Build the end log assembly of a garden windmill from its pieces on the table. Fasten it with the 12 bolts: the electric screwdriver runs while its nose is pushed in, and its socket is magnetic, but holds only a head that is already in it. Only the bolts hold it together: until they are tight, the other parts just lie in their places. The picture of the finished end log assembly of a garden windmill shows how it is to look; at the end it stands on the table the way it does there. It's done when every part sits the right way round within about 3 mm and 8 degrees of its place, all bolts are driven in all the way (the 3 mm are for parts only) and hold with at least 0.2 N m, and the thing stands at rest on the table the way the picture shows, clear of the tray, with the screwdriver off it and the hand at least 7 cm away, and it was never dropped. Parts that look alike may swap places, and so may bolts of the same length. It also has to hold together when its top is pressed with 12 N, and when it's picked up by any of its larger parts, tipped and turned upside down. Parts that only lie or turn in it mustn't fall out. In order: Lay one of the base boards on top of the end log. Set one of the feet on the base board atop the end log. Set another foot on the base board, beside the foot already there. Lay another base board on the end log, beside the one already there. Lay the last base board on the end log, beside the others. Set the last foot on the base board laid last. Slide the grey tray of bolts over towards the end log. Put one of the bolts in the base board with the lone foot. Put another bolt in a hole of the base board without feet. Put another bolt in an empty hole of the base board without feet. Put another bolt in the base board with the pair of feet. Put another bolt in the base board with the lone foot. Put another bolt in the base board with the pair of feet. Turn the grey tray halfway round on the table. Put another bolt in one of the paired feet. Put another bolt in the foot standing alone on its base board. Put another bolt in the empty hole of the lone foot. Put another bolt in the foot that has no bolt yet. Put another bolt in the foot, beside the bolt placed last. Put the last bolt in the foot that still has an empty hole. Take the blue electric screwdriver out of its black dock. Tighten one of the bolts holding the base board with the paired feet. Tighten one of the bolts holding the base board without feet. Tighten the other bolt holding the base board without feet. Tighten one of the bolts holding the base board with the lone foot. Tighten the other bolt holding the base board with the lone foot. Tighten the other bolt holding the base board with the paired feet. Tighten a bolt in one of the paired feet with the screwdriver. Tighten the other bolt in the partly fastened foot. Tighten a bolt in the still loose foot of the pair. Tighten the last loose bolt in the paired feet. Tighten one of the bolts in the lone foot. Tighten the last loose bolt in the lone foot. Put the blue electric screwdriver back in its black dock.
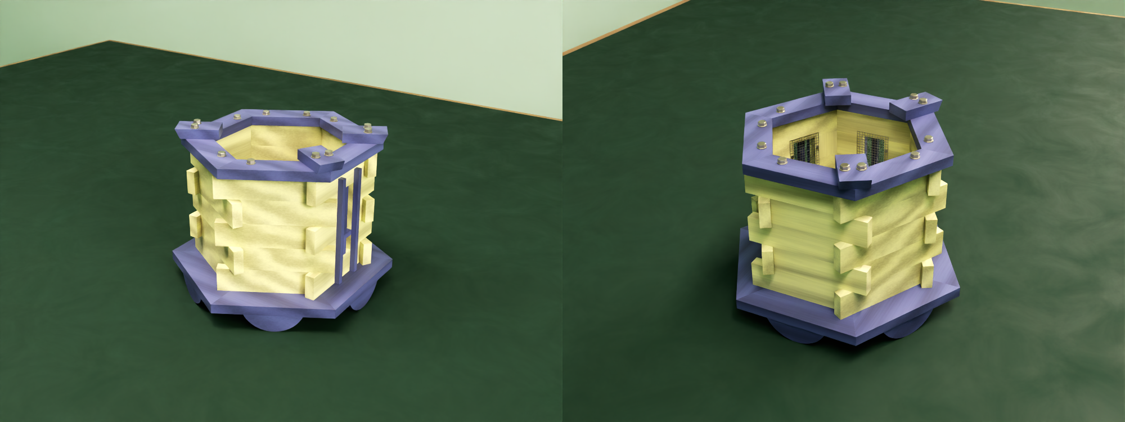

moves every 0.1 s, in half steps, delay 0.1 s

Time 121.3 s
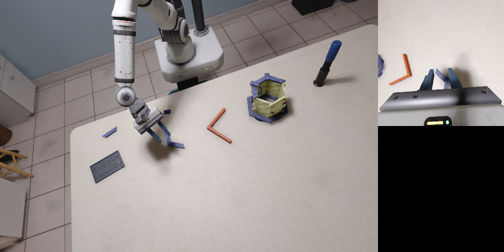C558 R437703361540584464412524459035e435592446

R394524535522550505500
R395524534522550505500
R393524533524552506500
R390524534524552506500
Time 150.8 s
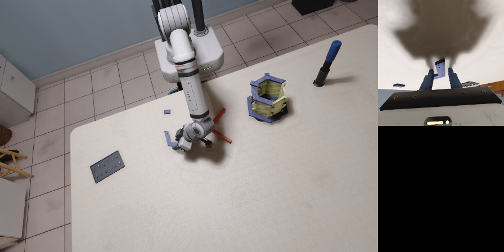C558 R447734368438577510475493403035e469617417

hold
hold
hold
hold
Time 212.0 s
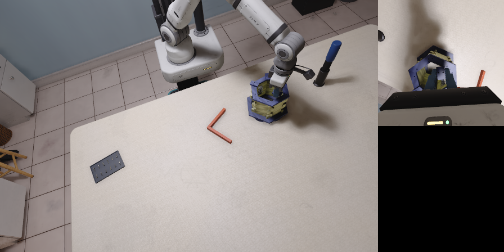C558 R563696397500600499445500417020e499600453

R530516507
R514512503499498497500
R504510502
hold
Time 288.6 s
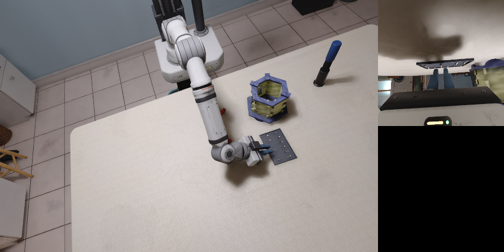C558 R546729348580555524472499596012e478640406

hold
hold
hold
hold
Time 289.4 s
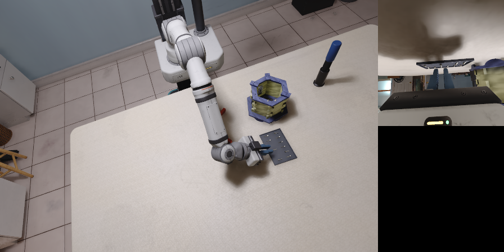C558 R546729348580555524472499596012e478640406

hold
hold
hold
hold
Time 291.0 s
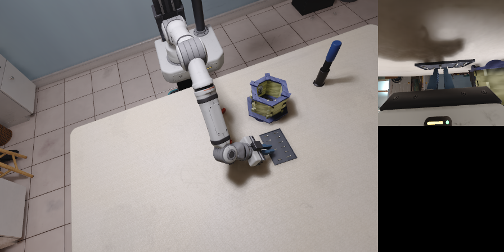C558 R548731349579555527468499595012e480643405

R515512506500494500500
R507510504
R504506502
hold
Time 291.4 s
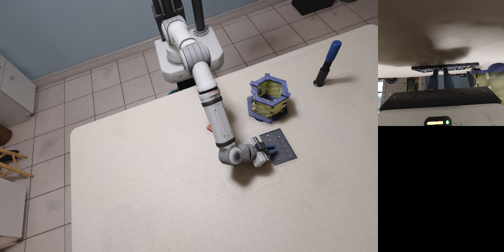C558 R551733349578555530465499594012e482645405

R500502500
R498502499500500500488
hold
hold
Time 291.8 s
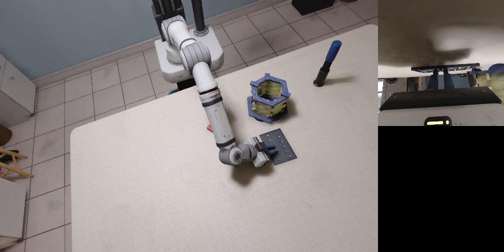C558 R551734349578554530465499594007e482645405

hold
hold
hold
hold
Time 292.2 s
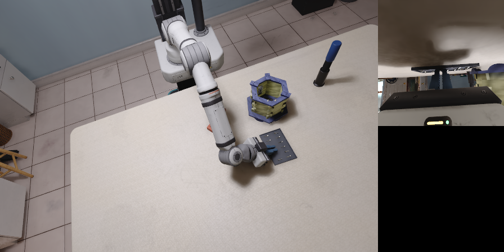C558 R551734349578554530465499594006e482646405

hold
hold
hold
hold
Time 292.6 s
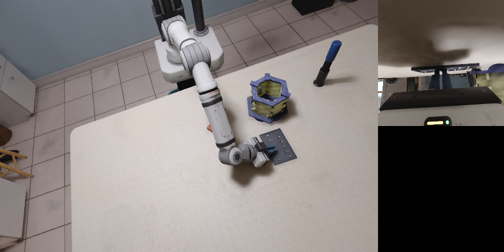C558 R551734349578554530465499594006e482646405

hold
hold
hold
hold
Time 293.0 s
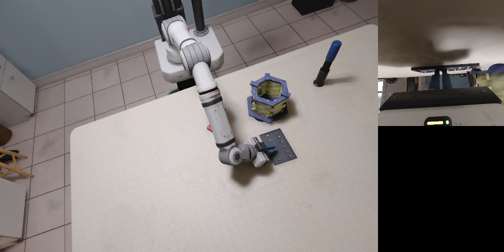C558 R551734349578554530465499594006e482646405

hold
hold
hold
hold
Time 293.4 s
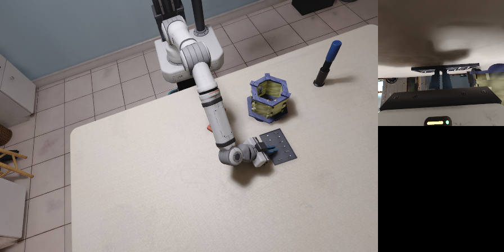C558 R551734349578554530465499594006e482646405

hold
hold
R500500500
R500496500
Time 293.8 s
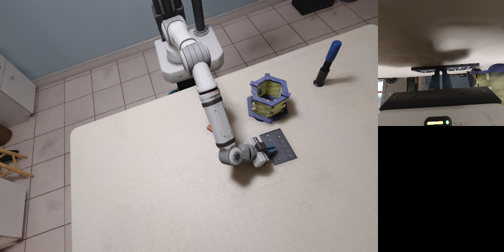C558 R551734349578554530465499594006e482645405

R500486504498502504500
R499472511499504511500
R496458521499506520500
R496446529496508529500
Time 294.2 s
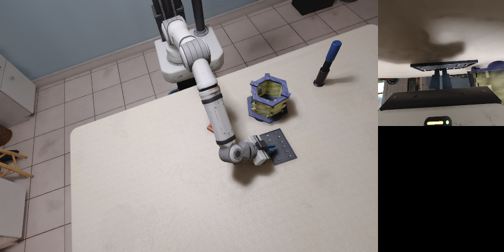C558 R551730351576559528467498594006e482637408

R494432537496510538500
R492424546496512547500
R490420549496514552500
R488418550495514554500
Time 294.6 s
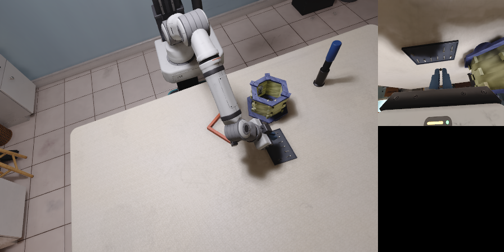C558 R549715360557579520477492597006e484615424

R485418551494516555500
R485416551496516556500
R487418552496516556500
R486430553496516556500
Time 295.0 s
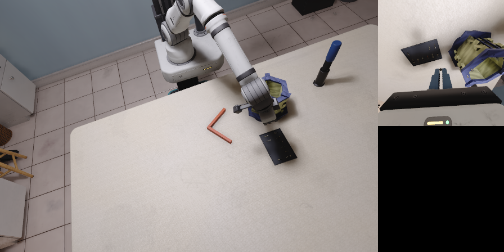C558 R546697371524596512493490599006e488602440

R484448557497516555500
R484472562497514555500
R484500562495514554500
R487526556495514549500
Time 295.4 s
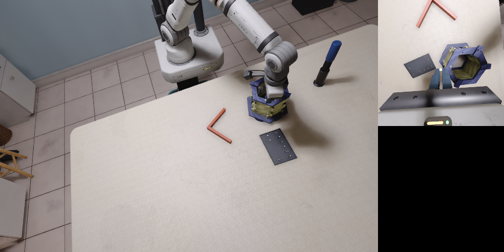C558 R542687383486599507507494600006e494600448

R489540548498512539500
R491540538499508529500
R493532528499504520500
R497522514499502511500
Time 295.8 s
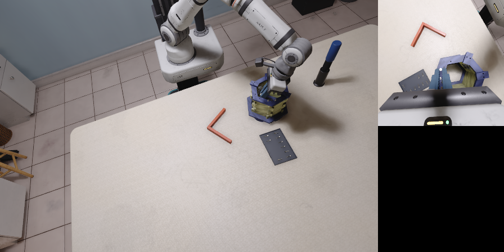C558 R540694393462592507516499599006e502604449

R499514506
hold
hold
hold
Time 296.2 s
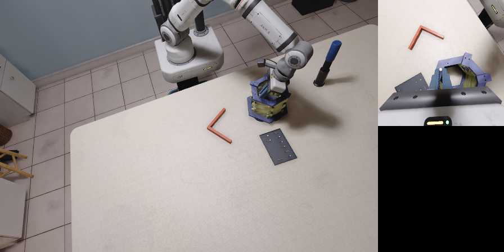C558 R540697394459591507517500599006e503605449

hold
hold
hold
hold
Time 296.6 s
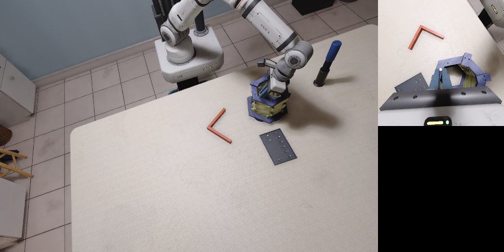C558 R540697394459591507517500599006e503605449

hold
hold
hold
hold
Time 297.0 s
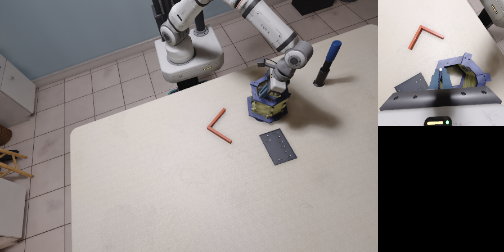C558 R540697394459591507517500599006e503605449

hold
hold
hold
hold
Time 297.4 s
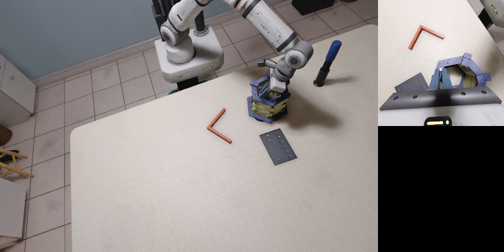C558 R540697394459591507517500599006e503605449

R500500500
R498504499502500501500
R498508499503500499500
R500510500
